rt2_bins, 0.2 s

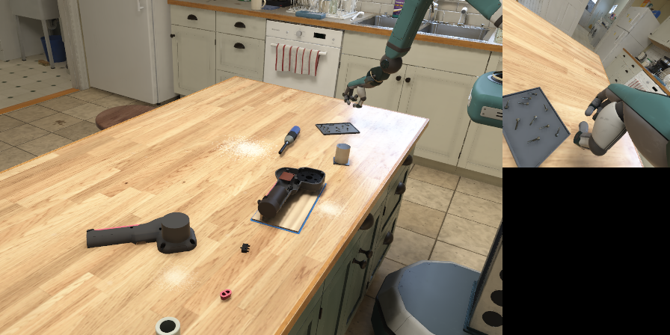R 568 -162 74, 8 7 -99, 89 -45 4, 7, tips 18 31 106, 18 62 108, 7 44 74. Base. Camera 85 1429 653, 44 -76 -47, -85 -52 4

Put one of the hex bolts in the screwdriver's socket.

0 125 135 121 125 130 134 235 128 128 128 128 128 128 128 128 128 128 128 128
